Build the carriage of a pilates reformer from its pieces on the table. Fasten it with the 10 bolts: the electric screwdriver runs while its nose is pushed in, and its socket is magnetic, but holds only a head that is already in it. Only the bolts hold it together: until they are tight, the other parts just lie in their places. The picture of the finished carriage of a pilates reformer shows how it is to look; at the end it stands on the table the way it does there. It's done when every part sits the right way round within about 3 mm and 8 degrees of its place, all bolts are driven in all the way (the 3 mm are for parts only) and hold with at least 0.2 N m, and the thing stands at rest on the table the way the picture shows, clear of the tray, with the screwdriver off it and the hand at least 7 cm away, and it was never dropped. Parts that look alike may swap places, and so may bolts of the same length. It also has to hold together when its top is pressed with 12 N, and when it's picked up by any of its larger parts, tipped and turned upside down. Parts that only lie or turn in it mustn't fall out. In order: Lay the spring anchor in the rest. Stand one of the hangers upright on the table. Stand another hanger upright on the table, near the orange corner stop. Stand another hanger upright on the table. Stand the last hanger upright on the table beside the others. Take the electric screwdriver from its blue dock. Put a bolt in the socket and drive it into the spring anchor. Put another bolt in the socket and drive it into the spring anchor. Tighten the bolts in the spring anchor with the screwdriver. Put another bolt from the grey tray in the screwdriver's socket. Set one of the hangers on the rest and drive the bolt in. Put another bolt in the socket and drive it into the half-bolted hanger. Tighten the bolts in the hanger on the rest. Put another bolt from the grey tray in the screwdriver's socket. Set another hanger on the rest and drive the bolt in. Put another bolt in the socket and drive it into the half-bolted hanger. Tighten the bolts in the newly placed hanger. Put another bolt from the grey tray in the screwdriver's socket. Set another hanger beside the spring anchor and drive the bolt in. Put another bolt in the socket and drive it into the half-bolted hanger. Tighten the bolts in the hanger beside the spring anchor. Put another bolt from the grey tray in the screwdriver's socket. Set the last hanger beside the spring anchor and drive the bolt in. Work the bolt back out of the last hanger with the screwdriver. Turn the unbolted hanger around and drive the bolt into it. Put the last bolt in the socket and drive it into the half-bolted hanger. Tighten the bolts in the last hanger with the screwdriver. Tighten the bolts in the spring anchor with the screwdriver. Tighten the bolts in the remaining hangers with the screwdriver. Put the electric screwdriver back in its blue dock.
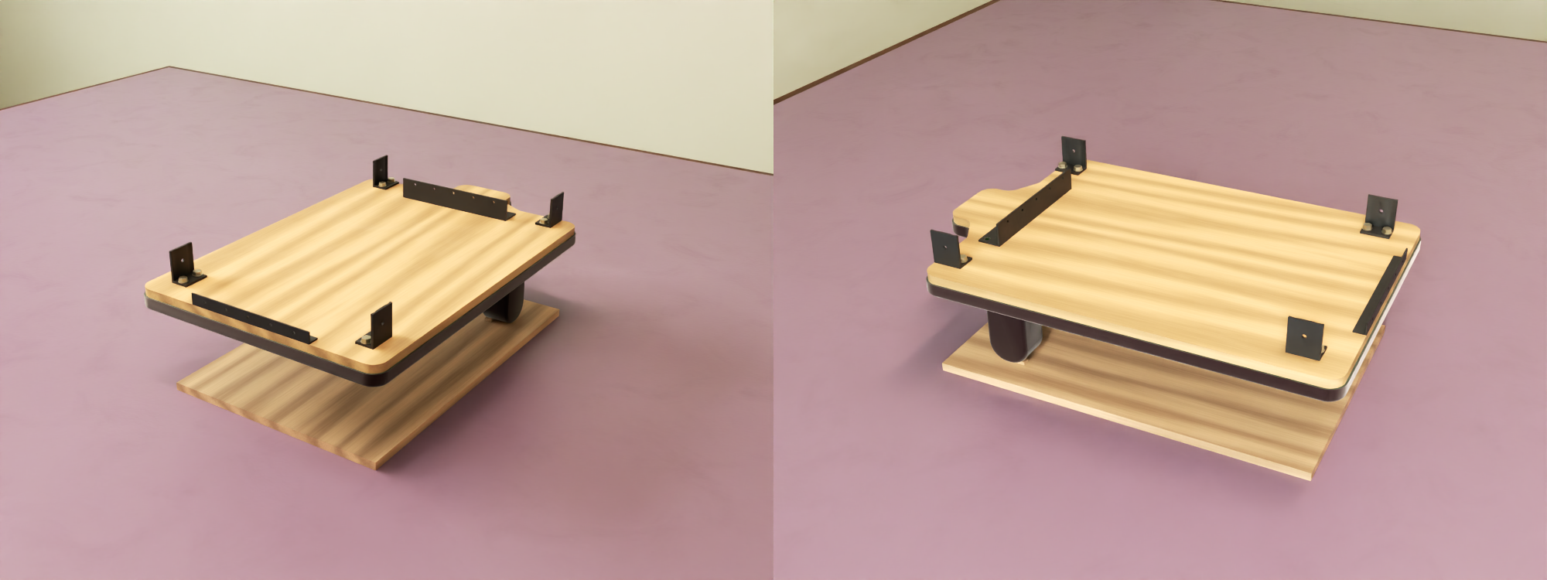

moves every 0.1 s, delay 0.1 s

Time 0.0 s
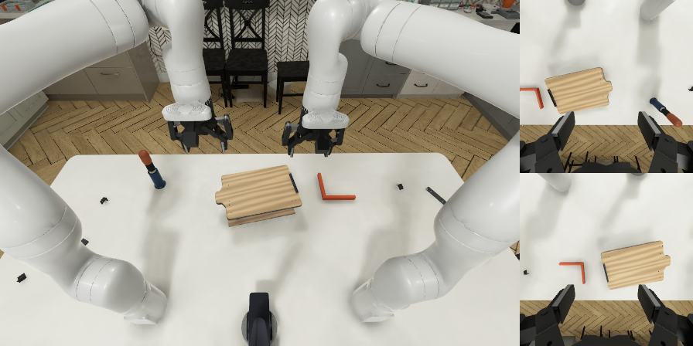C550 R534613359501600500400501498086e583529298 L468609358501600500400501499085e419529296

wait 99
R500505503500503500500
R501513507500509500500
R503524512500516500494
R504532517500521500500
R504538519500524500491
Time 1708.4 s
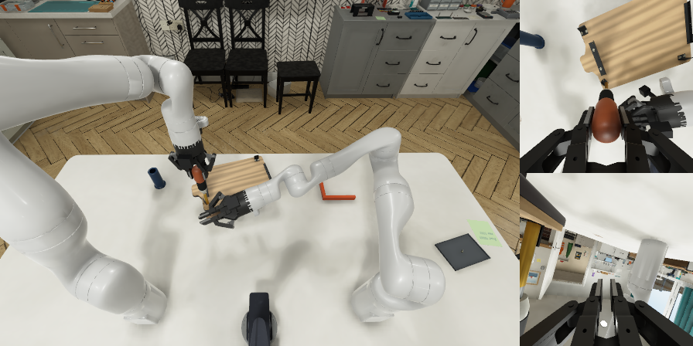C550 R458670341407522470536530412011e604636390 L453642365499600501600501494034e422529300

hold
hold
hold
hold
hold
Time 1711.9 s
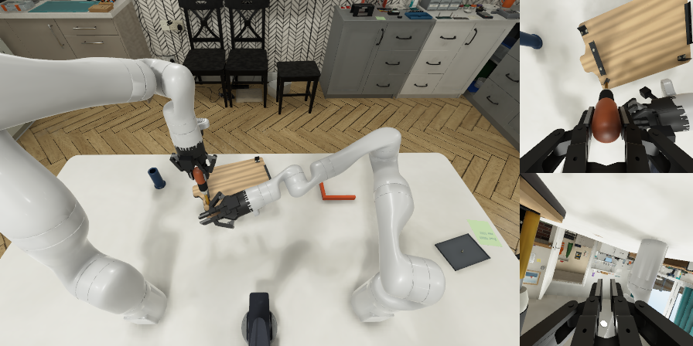C550 R458670341407522470536530412011e604636390 L454644365500600500600500494034e423530302

hold
hold
hold
hold
hold
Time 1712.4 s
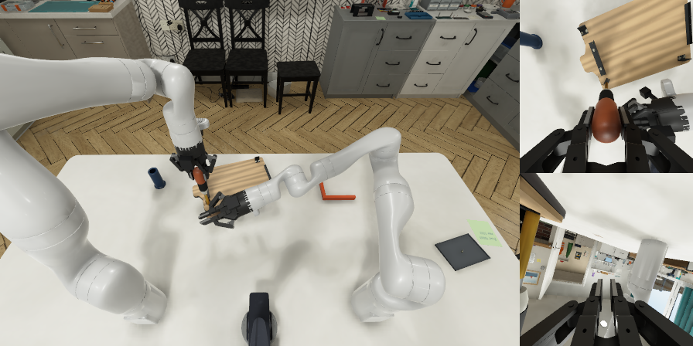C550 R458670341407522470536530412011e604636390 L454644365500600500600500494034e423530302

hold
hold
hold
hold
hold
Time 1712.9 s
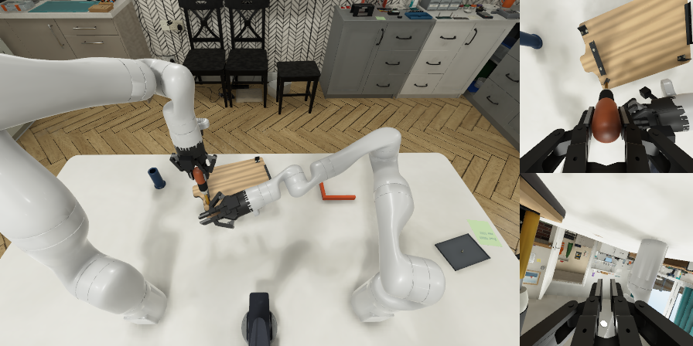C550 R458670341407522470536530412011e604636390 L454644365500600500600500494034e423530302

L499500500
L499498500
L499496500
L500496500
L500496500500500500500
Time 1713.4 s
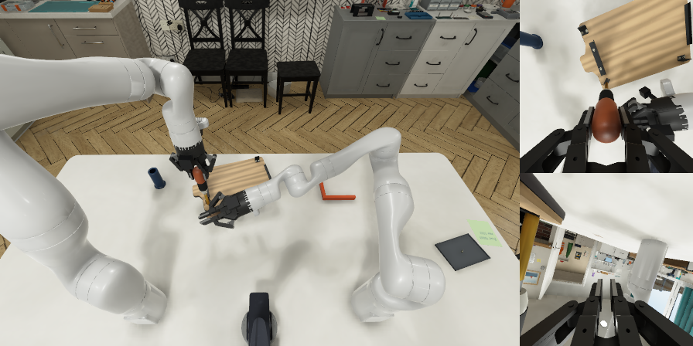C550 R458670341407522470536530412011e604636390 L454643365500600500600500494034e423530301

hold
L499497501
hold
hold
hold
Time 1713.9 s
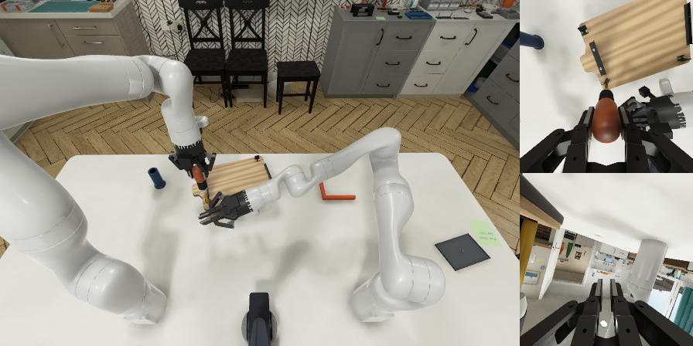C550 R458670341407522470536530412011e604636390 L453642365500600500600500494034e422530300

hold
hold
hold
hold
hold
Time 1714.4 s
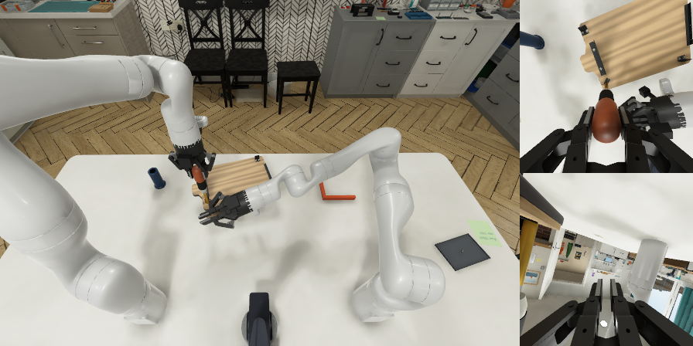C550 R458670341407522470536530412011e604636390 L453642365500600501600500494034e422529300

hold
hold
hold
hold
hold
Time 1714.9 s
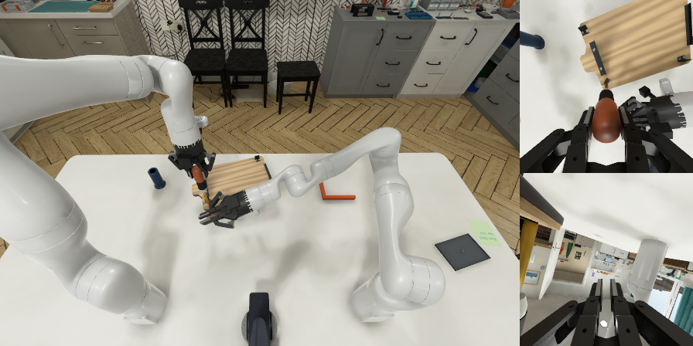C550 R458670341407522470536530412011e604636390 L453642365500600501600500494034e422529300

hold
hold
L501500500
hold
hold
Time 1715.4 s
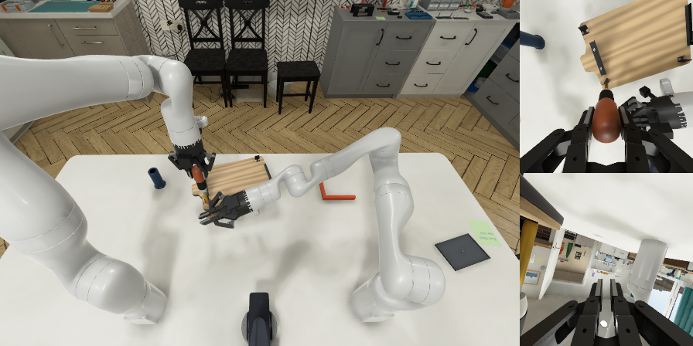C550 R458670341407522470536530412011e604636390 L453642365500600501600500494034e422529300

hold
hold
hold
hold
hold
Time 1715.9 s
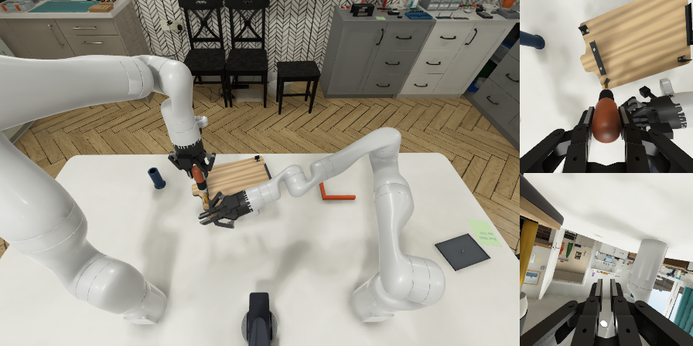C550 R458670341407522470536530412011e604636390 L453642365500600501600500494034e422529300

hold
hold
hold
hold
hold
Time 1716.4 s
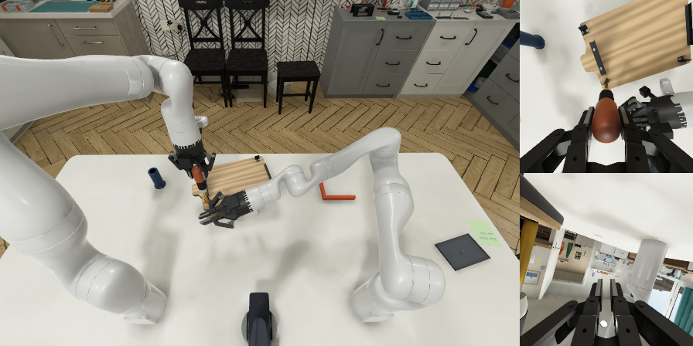C550 R458670341407522470536530412011e604636390 L453642365500600501600500494034e422529300

hold
hold
hold
hold
hold
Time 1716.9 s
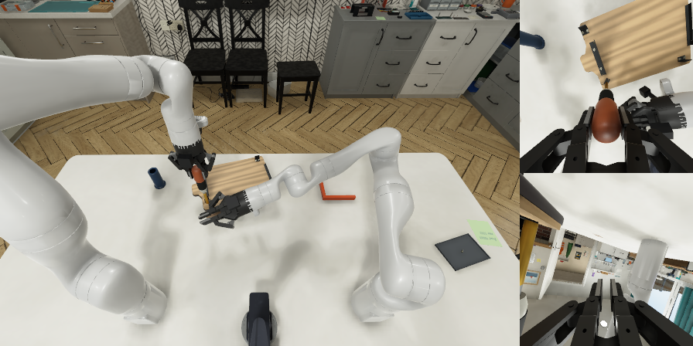C550 R458670341407522470536530412011e604636390 L453642365500600501600500494034e422529300

hold
hold
hold
hold
hold
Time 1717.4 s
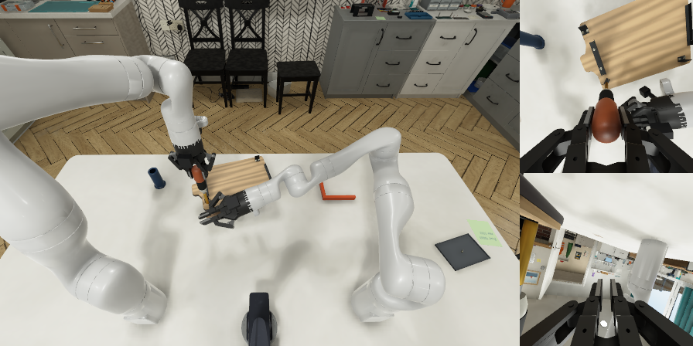C550 R458670341407522470536530412011e604636390 L453642365500600501600500494034e422529300

hold
hold
hold
hold
hold
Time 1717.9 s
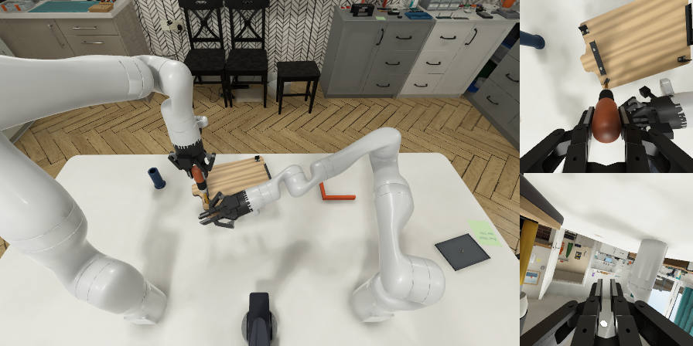C550 R458670341407522470536530412011e604636390 L453642365500600501600500494034e422529300

hold
hold
hold
hold
hold
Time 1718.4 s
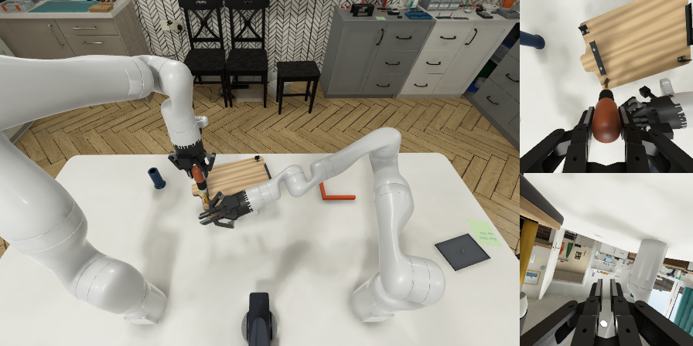C550 R458670341407522470536530412011e604636390 L453642365500600501600500494034e422529300

hold
hold
hold
hold
hold
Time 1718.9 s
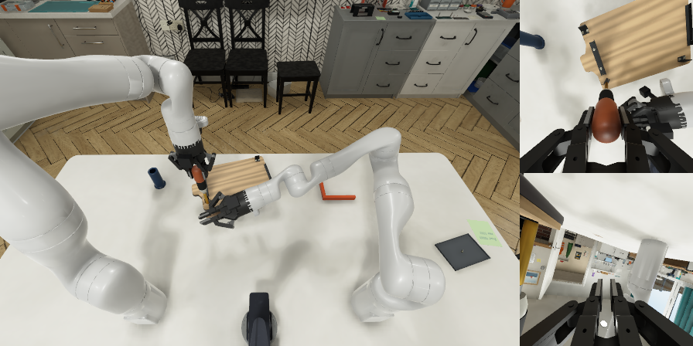C550 R458670341407522470536530412011e604636390 L453642365500600501600500494034e422529300

hold
hold
hold
hold
hold
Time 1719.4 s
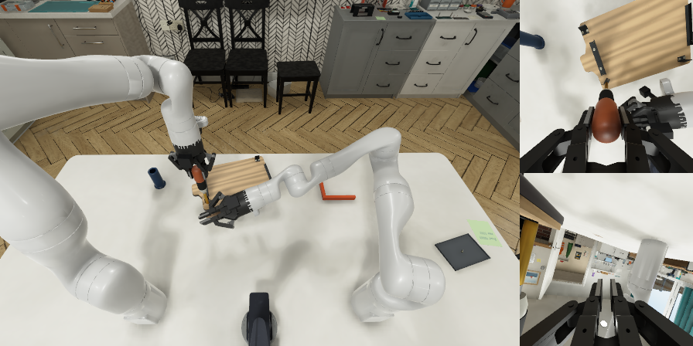C550 R458670341407522470536530412011e604636390 L453642365500600501600500494034e422529300

hold
hold
hold
hold
hold
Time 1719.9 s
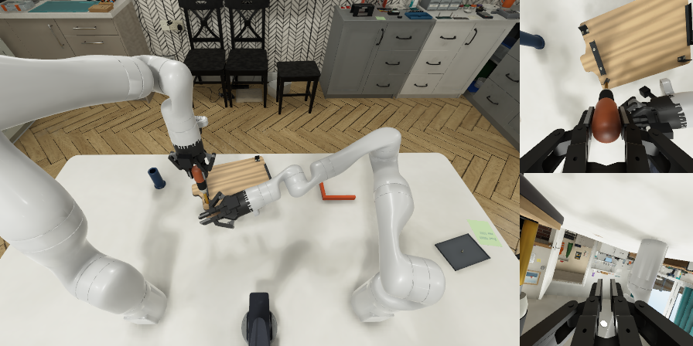C550 R458670341407522470536530412011e604636390 L453642365500600501600500494034e422529300

hold
hold
hold
hold
hold
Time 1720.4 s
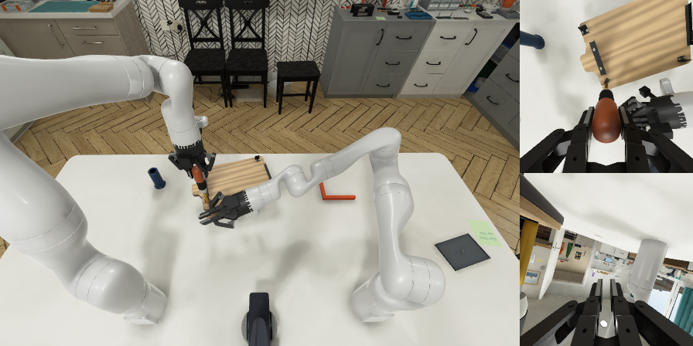C550 R458670341407522470536530412011e604636390 L453642365500600501600500494034e422529300

hold
hold
hold
hold
hold
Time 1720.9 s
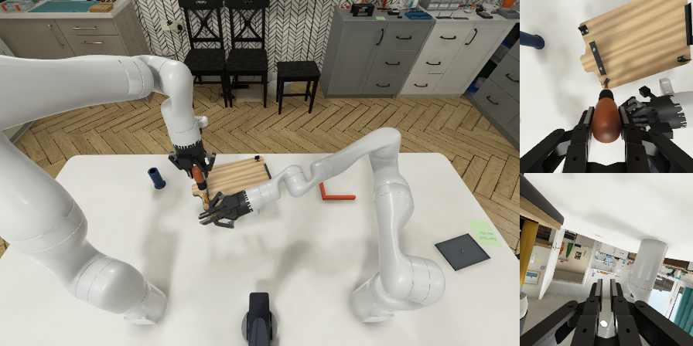C550 R458670341407522470536530412011e604636390 L453642365500600501600500494034e422529300

hold
hold
hold
hold
hold
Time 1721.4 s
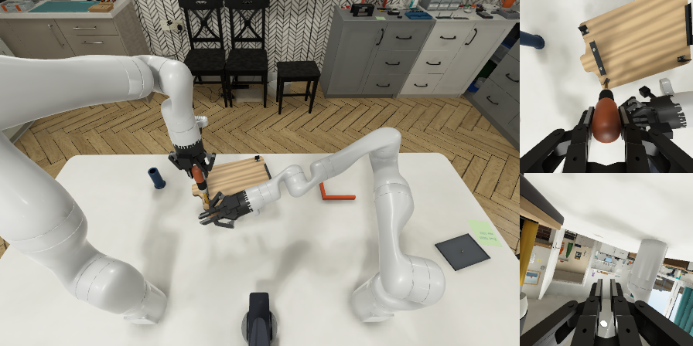C550 R458670341407522470536530412011e604636390 L453642365500600501600500494034e422529300

hold
hold
hold
hold
hold
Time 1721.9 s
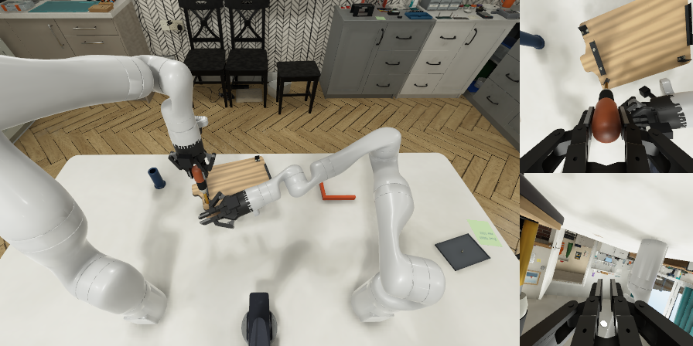C550 R458670341407522470536530412011e604636390 L453642365500600501600500494034e422529300

hold
hold
hold
hold
hold
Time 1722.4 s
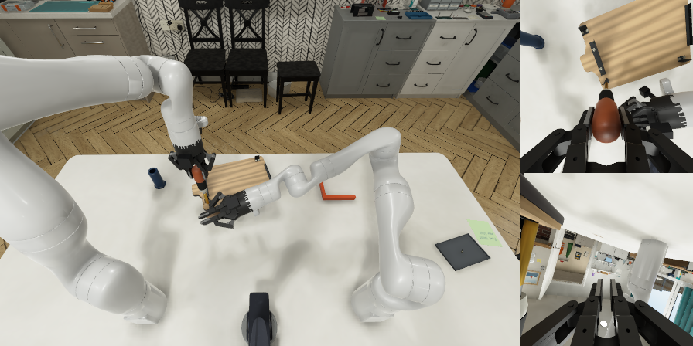C550 R458670341407522470536530412011e604636390 L453642365500600501600500494034e422529300

hold
hold
hold
hold
hold
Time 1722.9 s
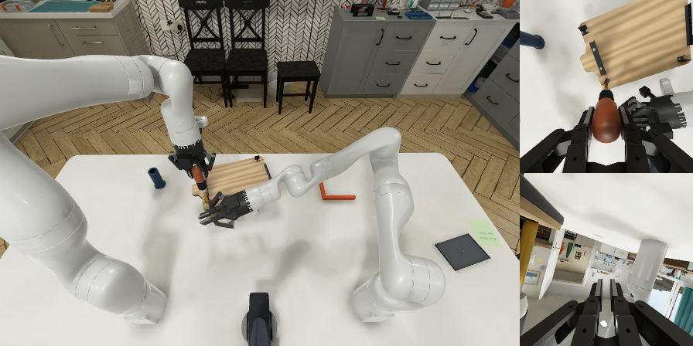C550 R458670341407522470536530412011e604636390 L453642365500600501600500494034e422529300

hold
hold
hold
hold
hold
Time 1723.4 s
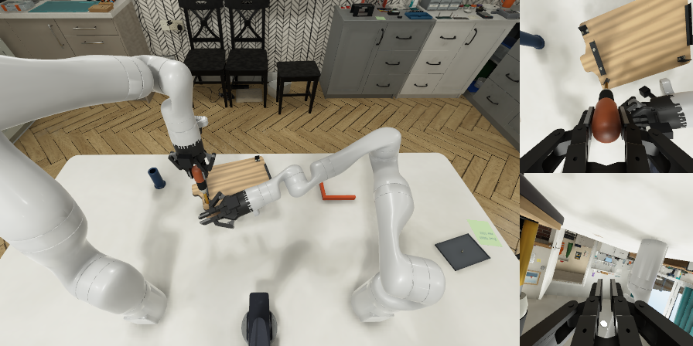C550 R458670341407522470536530412011e604636390 L453642365500600501600500494034e422529300

hold
hold
hold
hold
hold
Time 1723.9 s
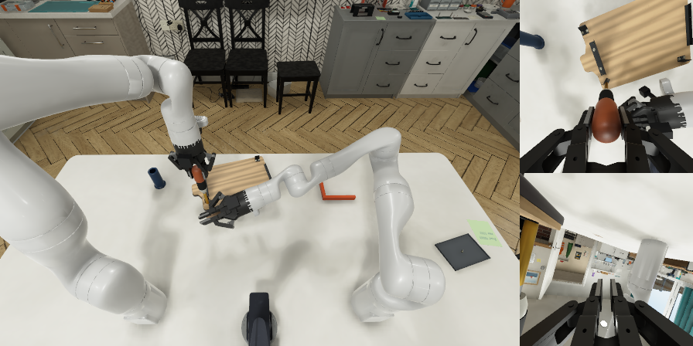C550 R458670341407522470536530412011e604636390 L453642365500600501600500494034e422529300

hold
hold
hold
hold
hold
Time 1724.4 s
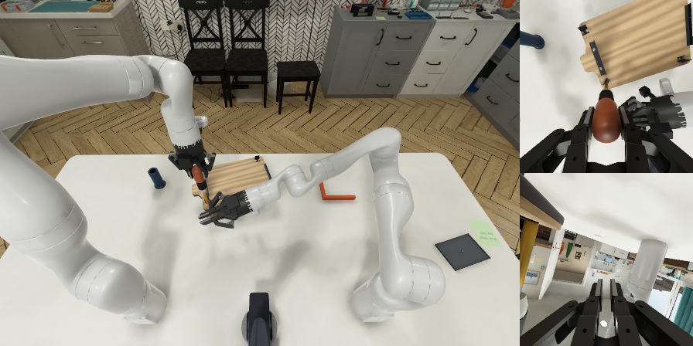C550 R458670341407522470536530412011e604636390 L453642365500600501600500494034e422529300

hold
hold
hold
hold
hold
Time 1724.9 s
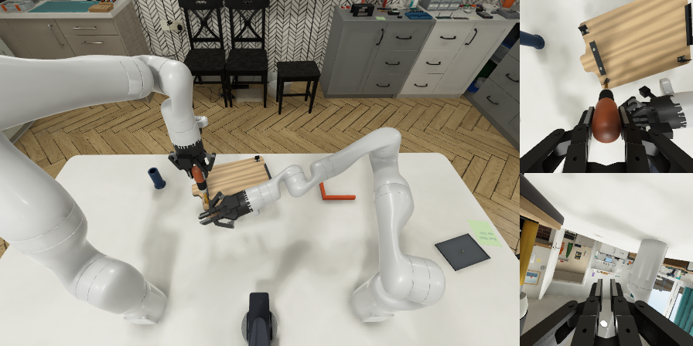C550 R458670341407522470536530412011e604636390 L453642365500600501600500494034e422529300

hold
hold
hold
hold
hold
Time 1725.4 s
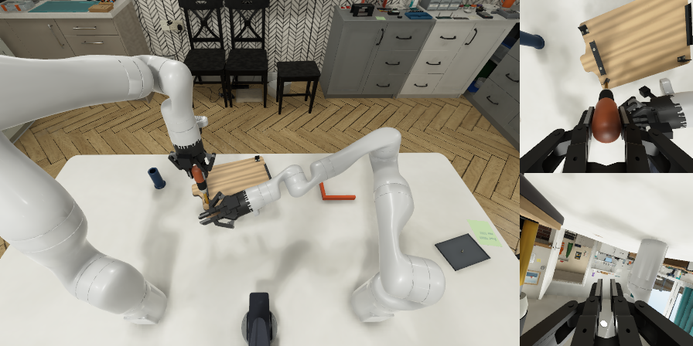C550 R458670341407522470536530412011e604636390 L453642365500600501600500494034e422529300

hold
hold
hold
hold
hold
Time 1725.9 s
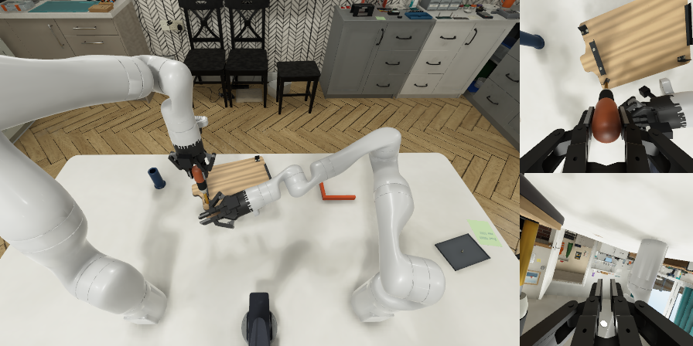C550 R458670341407522470536530412011e604636390 L453642365500600501600500494034e422529300

hold
L500503501
L500508502
L499510503
L499507503
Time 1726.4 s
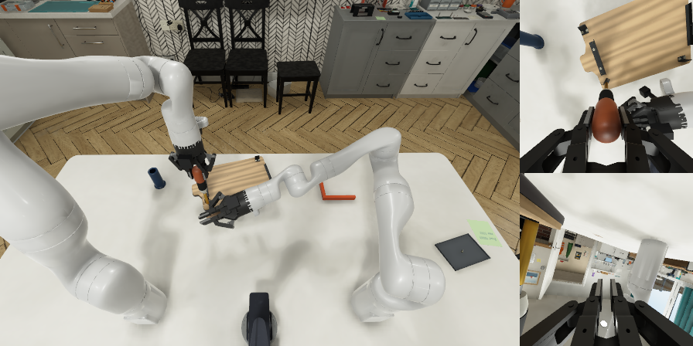C550 R458670341407522470536530412011e604636390 L453643365500600501600500494034e423530301

L499506502
hold
L500502501
L500496501
L500494500
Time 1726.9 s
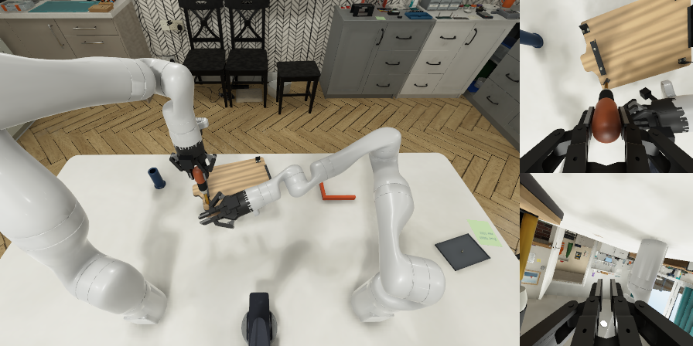C550 R458670341407522470536530412011e604636390 L453644366500600500600500496034e423530302

L500495500
L500496500
hold
hold
hold
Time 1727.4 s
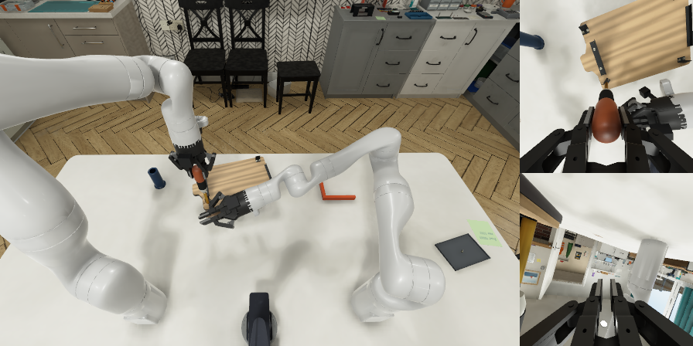C550 R458670341407522470536530412011e604636390 L453643366500600500600500494034e423530301

hold
hold
hold
hold
hold
